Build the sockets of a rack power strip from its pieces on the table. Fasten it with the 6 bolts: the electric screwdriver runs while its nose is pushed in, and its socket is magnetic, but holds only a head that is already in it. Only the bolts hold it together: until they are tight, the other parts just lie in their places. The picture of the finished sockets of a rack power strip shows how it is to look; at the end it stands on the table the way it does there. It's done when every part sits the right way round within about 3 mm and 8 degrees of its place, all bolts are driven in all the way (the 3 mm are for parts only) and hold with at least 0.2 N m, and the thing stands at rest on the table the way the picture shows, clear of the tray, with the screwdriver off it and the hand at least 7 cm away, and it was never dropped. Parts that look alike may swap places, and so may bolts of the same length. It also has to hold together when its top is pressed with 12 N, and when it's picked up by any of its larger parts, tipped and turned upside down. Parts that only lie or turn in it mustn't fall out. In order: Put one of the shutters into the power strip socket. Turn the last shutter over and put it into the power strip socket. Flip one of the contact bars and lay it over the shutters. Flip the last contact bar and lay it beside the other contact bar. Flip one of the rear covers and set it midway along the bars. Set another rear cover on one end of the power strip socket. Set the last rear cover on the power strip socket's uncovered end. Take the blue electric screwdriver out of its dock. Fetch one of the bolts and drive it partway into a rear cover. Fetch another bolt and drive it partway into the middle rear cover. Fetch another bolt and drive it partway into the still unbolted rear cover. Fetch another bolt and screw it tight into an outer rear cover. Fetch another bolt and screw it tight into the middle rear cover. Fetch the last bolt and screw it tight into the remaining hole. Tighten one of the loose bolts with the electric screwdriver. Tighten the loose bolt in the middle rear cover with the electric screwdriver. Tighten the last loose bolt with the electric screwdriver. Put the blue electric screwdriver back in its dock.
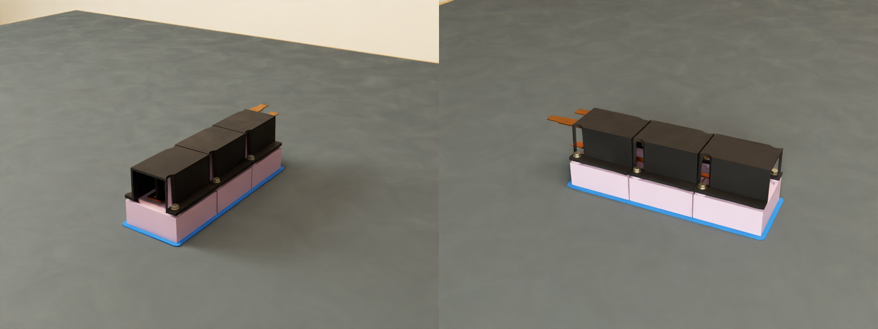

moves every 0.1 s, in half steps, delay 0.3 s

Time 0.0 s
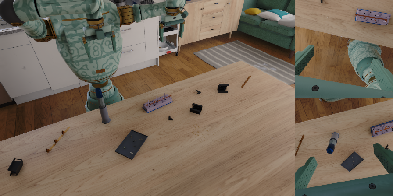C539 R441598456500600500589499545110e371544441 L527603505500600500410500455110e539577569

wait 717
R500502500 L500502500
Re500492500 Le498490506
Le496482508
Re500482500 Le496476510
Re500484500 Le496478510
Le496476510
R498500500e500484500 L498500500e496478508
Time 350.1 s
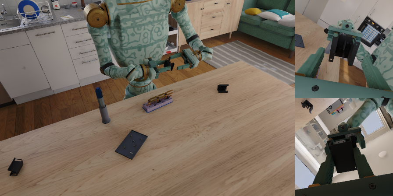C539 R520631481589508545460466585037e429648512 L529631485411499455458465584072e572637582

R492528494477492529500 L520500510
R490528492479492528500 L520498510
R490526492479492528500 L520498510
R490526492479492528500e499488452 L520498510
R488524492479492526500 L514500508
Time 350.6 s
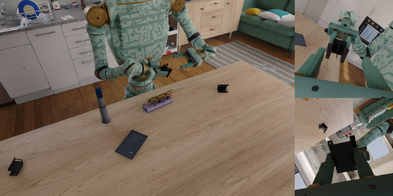C539 R517638478580539547461474588037e424647499 L535631488411499455458465584072e575635585

R488524490479492526500 L510500506
R488526490479492528500
R488526490479492528500e509482454
R488524490477490529500
R488524488477492527500
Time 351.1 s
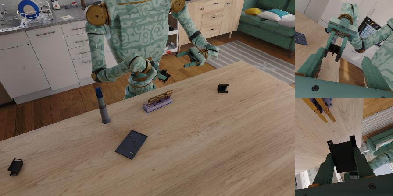C539 R514644476565563542460481590037e423643486 L539631490411499455458465584072e577633586

R488524486479492526500
R486522488479492528500e519478460
R486520488479492528500 L500500500
R488520488479492526500
R488520488479492526500
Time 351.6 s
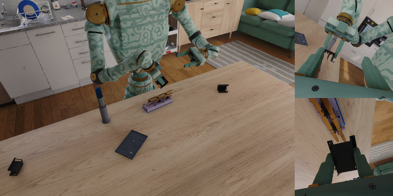C539 R511652472540587529457490590037e426638473 L539631490411499455458465584072e577633586

R486520488479492528500
R486520486479492528500
R488524486479492526500
R490538488484494520500e518484484
R494548490488496514500
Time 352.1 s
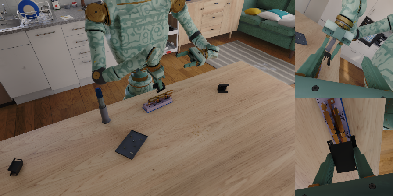C539 R507657469514598512452496588037e432631463 L539631490411499455458465584072e577633586

R496542494
R498528500498498502500
R498514502
hold
hold
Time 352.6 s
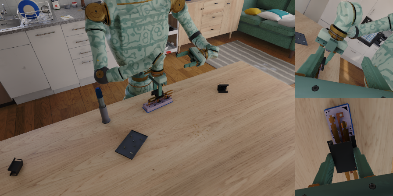C539 R505667467499600501449499586037e435629461 L539631490411499455458465584072e577633586

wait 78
R500502502
R502508502
R502510502
hold
hold
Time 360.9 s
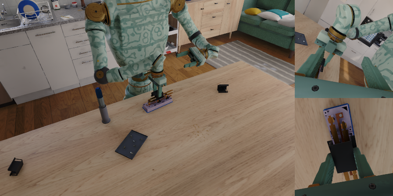C539 R505669467499600501448499585037e435630462 L539631490411499455458465584072e577633586

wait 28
R500500500
R500508500
R498518502
R498520502
R500518502
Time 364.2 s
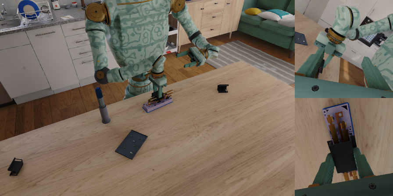C539 R506670467499600501448499585037e435631463 L539631490411499455458465584072e577633586

R500512500
R500508500
hold
R498502502
R498502500
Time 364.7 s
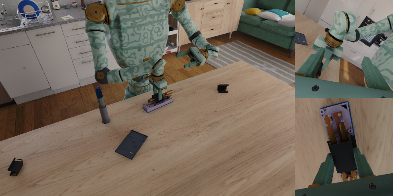C539 R506675467499600501448499585037e435633465 L539631490411499455458465584072e577633586

hold
R500500500
hold
hold
hold
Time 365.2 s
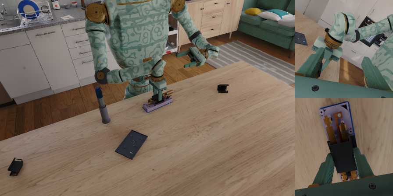C539 R505676467499600501448499585037e434633466 L539631490411499455458465584072e577633586

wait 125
R500500500
hold
hold
hold
hold
hold
hold
hold
hold
hold
hold
hold
hold
hold
hold
hold
hold
hold
hold
R500502500
R498504500
hold
hold
R500500500
hold
hold
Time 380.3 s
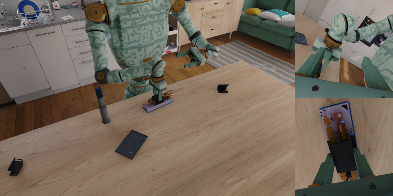C539 R505677467499600501448499585037e434633466 L539631490411499455458465584072e577633586

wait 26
R500502502
R500506502
hold
hold
hold
hold
hold
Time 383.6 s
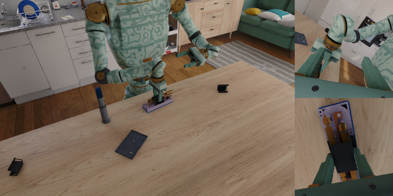C539 R505677467499600501448499585037e434634467 L539631490411499455458465584072e577633586

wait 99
R498500498
hold
hold
hold
hold
hold
hold
hold
hold
hold
hold
hold
hold
hold
hold
hold
hold
hold
hold
hold
hold
hold
hold
hold
hold
hold
hold
hold
hold
hold
hold
hold
hold
R500500502
hold
hold
hold
hold
hold
hold
hold
hold
hold
hold
hold
hold
hold
hold
hold
hold
hold
hold
hold
hold
hold
hold
hold
hold
hold
hold
hold
hold
hold
hold
hold
R500500500500500500515
R500500500500500500508
hold
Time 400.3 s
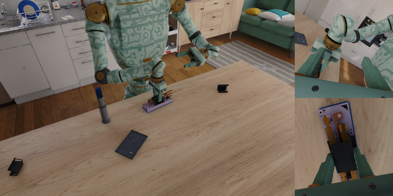C539 R505678467499600501448499585037e434634467 L539631490411499455458465584072e577633586

hold
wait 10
R500492500e500502504
R500484500
R500464502
R500446500
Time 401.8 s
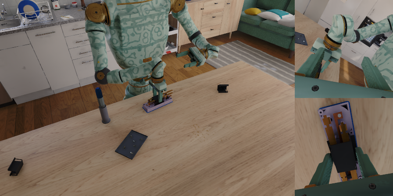C539 R505678467499600501448499585045e434634467 L539631490411499455458465584072e577633586

R500448500
R500462500
R500478502
hold
hold
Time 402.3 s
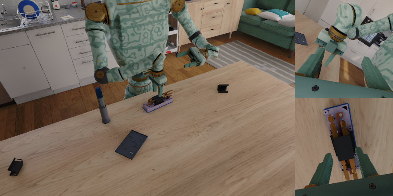C539 R505667467499600500448499585045e435630462 L539631490411499455458465584072e577633586

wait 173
R500506500
R498516500
R498530500e493524526
R498542500
R498544500
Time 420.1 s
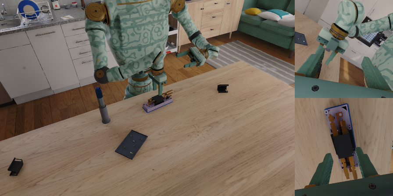C539 R505666467499600501448499585045e436628460 L539631490411499455458465584072e577633586

R500538500
R500524500
R500514500
hold
hold
